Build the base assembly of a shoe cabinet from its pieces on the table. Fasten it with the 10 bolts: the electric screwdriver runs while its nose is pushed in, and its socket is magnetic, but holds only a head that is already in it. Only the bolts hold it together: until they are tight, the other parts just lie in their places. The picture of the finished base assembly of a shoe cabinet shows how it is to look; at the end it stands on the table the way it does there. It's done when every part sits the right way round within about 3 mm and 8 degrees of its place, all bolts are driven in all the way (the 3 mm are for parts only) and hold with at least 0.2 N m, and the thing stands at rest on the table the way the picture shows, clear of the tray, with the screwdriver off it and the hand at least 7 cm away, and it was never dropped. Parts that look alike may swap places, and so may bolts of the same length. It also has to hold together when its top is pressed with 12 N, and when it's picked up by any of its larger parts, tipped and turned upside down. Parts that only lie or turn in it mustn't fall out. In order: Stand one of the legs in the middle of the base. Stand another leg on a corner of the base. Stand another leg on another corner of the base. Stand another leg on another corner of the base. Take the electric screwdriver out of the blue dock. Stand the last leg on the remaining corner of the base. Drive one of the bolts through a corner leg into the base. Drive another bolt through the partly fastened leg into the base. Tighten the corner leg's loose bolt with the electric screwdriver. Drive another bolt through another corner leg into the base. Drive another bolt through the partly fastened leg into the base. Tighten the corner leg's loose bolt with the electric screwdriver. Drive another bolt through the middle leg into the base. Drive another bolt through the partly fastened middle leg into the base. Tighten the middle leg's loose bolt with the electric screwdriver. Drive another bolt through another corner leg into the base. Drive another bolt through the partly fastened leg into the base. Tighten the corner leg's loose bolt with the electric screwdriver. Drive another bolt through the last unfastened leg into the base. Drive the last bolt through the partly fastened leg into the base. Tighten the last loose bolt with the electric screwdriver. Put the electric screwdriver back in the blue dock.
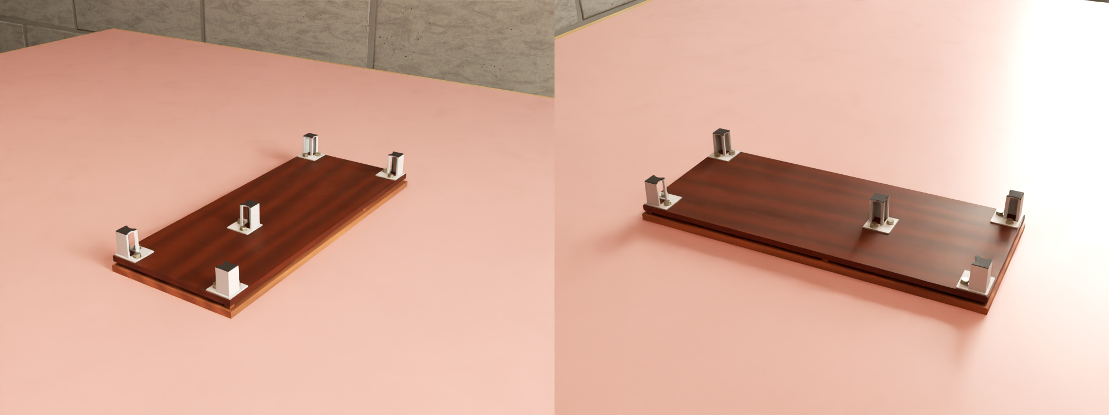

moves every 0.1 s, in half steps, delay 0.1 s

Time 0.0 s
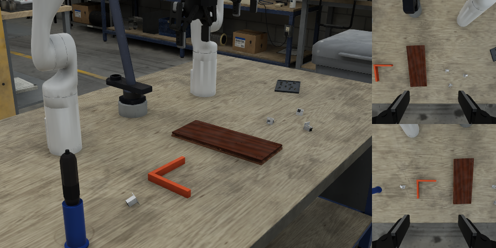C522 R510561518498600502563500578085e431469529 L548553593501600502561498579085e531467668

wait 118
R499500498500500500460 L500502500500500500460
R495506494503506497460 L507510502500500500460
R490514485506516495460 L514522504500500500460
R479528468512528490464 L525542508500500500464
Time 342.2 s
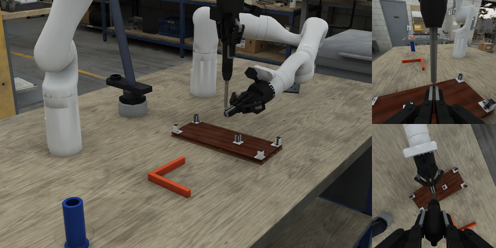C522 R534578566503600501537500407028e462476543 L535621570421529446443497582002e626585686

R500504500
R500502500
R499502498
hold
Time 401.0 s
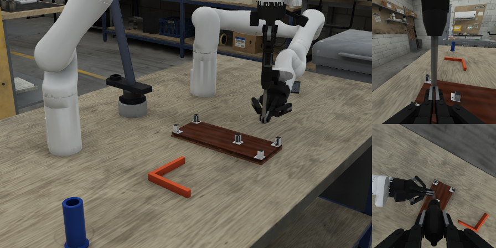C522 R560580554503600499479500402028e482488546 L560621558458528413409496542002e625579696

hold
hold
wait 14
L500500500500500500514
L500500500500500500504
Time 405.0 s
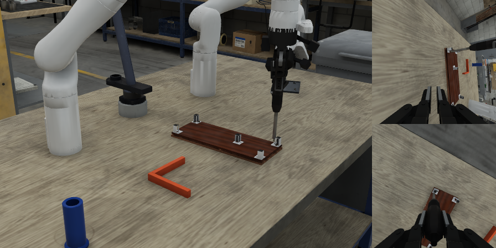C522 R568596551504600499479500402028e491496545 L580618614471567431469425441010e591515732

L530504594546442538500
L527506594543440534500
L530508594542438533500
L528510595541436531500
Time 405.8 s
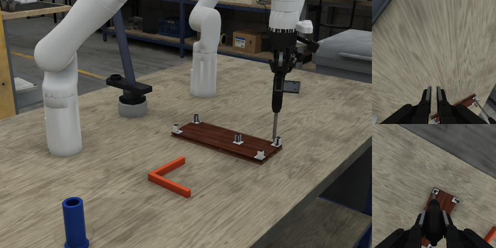C522 R568596551504600499479500402028e491496545 L594623654486589457566476429010e568484712

L524512581531438513500
L523512579529438510500
L522512578528440509500
L525512575526440507500
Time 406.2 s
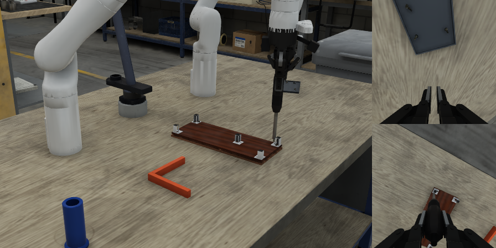C522 R568596551504600499479500402028e491496545 L599626673494596472593496464010e565480702

L524514574525440505500e508496468
L524516574523440502500
L522520572523442500500
L521524568523444500500
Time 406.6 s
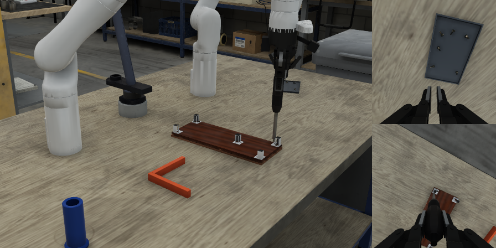C522 R568596551504600499479500402028e491496545 L604629689500599486600501509010e568479697

L517528559517452499500
L513530541513466497500
L506526523509482498500
L502520509506494501500
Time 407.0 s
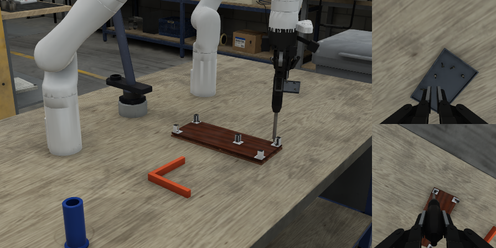C522 R568596551504600499479500402028e491496545 L606634701503600497592498539010e574482694

L503514503
hold
hold
hold
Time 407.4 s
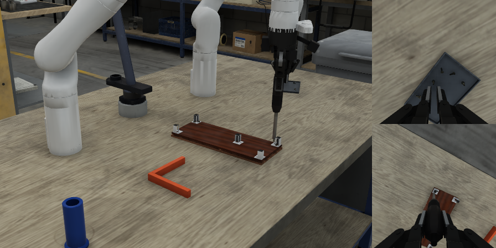C522 R568596551504600499479500402028e491496545 L607636702503600499591498540010e576483693

hold
hold
hold
hold
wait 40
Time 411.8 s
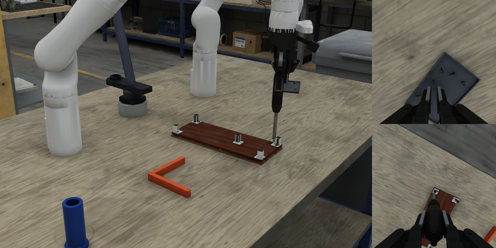C522 R568596551504600499479500402028e491496545 L607636702503600499592498540010e576483693

hold
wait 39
R502500499 L498502501
R503504497 L497506500
R502506496 L497508500
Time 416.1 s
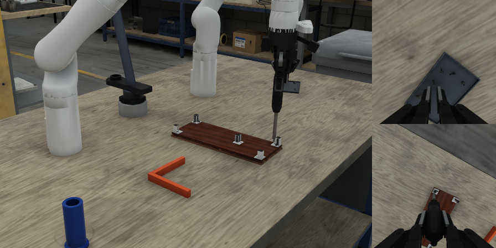C522 R568597551504600499479500402028e492497545 L607637702503600499592497540010e576483693

L499510498
R500500500 L500510500
L497512500
R500500500 L500510500
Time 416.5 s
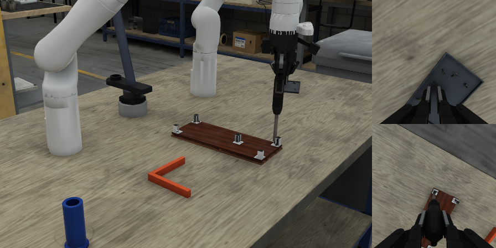C522 R569598551504600499479500402028e492497544 L606639702503600499592498540010e578485694

R500502500 L500508500500500500490
L500504500
hold
R500500500
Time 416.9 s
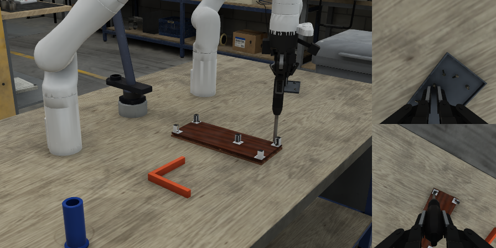C522 R569598551504600499479500402028e492497544 L606640702503600499592497540002e579485694

R500502500 L500498500
hold
L500504500
L500502500
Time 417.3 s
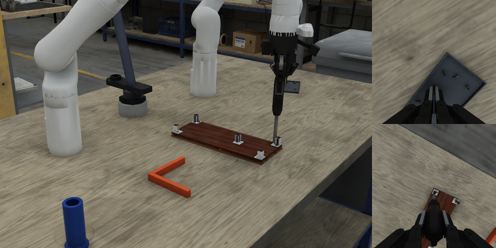C522 R569599551504600499479500402028e492497544 L606640702503600499592497540002e579485694

L500496500
L500488500
L500482500
L500486500
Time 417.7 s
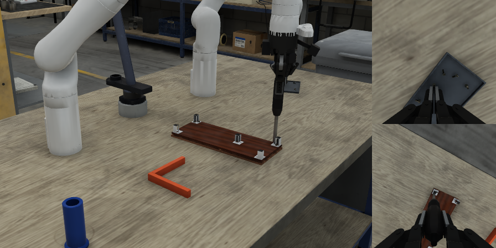C522 R569599551504600499479500402028e492497544 L606638702503600499592497540002e577484693

hold
hold
hold
hold
Le514502457
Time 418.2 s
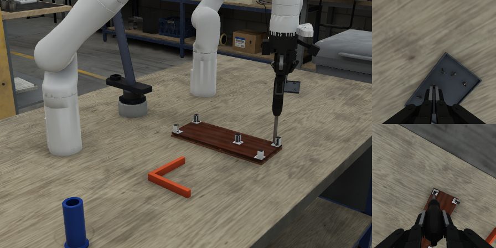C522 R569599551504600499479500402028e492497544 L606637702503600499592497540002e576483693

hold
hold
hold
hold
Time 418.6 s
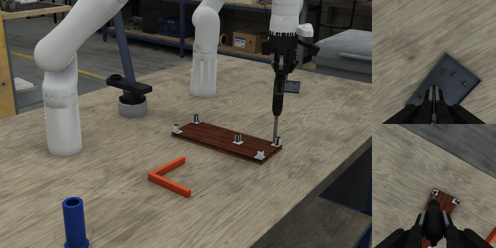C522 R569599551504600499479500402028e492497544 L606637702503600499592498540002e578483688

hold
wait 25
L499496498
L497492497497502500500
L496486485496512501500
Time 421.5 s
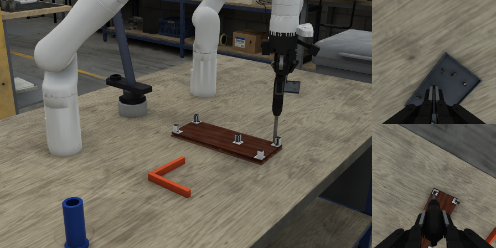C522 R569599551504600499479500402028e492497544 L606636701503600499592498540002e577483688

L490482469491526502500
L484478449488540502500
L479480432483554501500
L475482422480562501500
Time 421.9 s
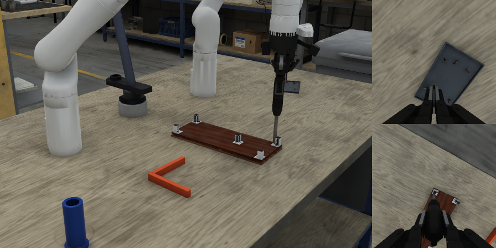C522 R569599551504600499479500402028e492497544 L604633693501600492598500518002e572480689

L473484419479566499500
L473486419476566496500
L473488416475566495500
L472490415474564493500
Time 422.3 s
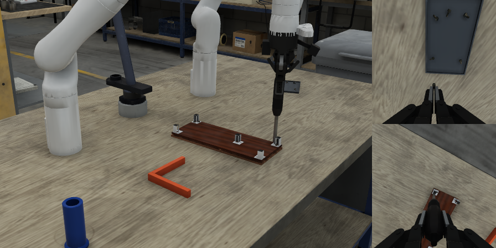C522 R569599551504600499479500402028e492497544 L599629675495597478596498470002e569479694

L470490416472564491500
L470492416470564488500
L472492412467564485500
L470494409468564482500
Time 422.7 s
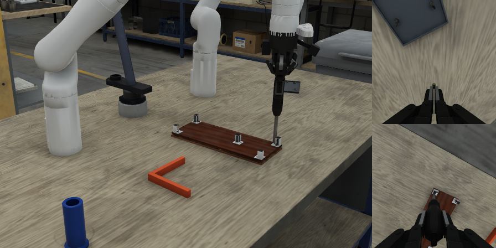C522 R569599551504600499479500402028e492497544 L592627655488592463570482431002e572482701

L470494406465566479500e535540559
L467494406463566476500
L468494403460566473500
L466496401459564472500
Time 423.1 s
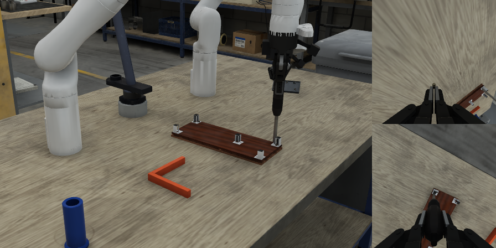C522 R569599551504600499479500402028e492497544 L585625635480584450526455415002e580492712

L468496400458562467500
L468496400457560466500
L465498400456558461500
L465502400454556460500
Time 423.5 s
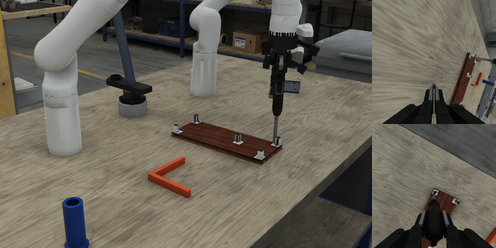C522 R569599551504600499479500402028e492497544 L577623614472573437475432432002e596509718

L465504400453554458500
L468504400454552455500
L468506400452548454500
L468508400451546452500
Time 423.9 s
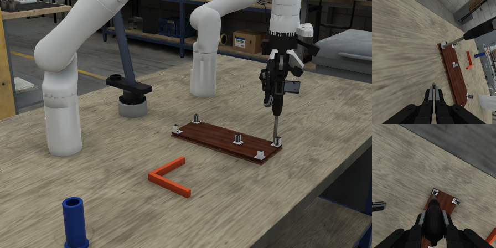C522 R569599551504600499479500402028e492497544 L569624593466560427432431474002e613533713

L468510403451542449500
L466510404450540448500
L467512406451536449500
L470514411454530452500
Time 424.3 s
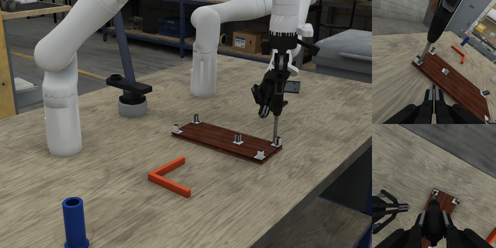C522 R569599551504600499479500402028e492497544 L561626574462546420410461520002e624556700

L475520425463524461500
L479524442472516471500
L487526462483510483500
L492524478491504492500
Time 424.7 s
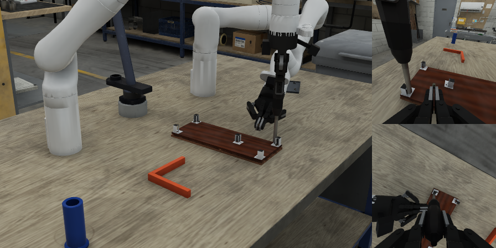C522 R569599551504600499479500402028e492497544 L556630560459536416409492541002e627573689

L497518487
L496512495500500500500
L499506498
hold
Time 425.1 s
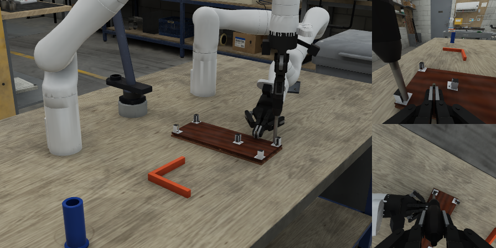C522 R569599551504600499479500402028e492497544 L555634558459535416409495542002e627576688

hold
hold
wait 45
L500504500
R500500500 L500508500
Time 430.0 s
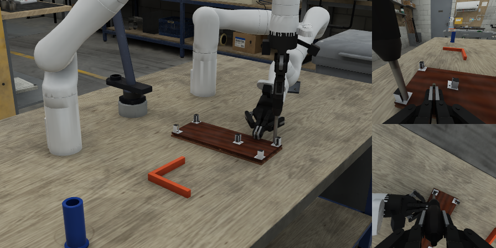C522 R569599551504600499479500402028e492497544 L555634558459535416409495542002e627576687

L500510500
R500500500 L500506500
R500500500
hold
